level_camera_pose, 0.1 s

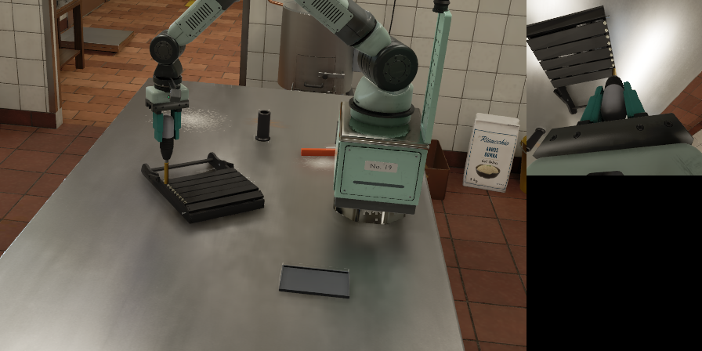R -198 699 1706, -1 100 0, -87 -1 -49, 34. Camera 874, 3 42 91, 100 -6 0
R450675677499600500413499451034

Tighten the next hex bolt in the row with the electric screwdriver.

R451676676500600500413500451000
